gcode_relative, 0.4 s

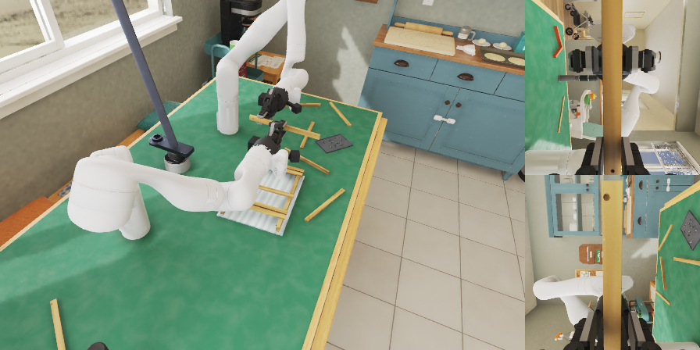R 430 -22 330, 0 100 0, 0 0 -100, 29. L 351 24 330, 1 -100 0, -1 0 100, 15. Camera 678 -801 889, -26 69 -67, 92 40 5

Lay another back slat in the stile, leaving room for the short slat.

T1 G91 G1 X-0.1 Y-7.8 Z0.0
T2 G91 G1 X-0.5 Y7.1 Z-0.3 A0.0 B0.0 C0.0 S12.2
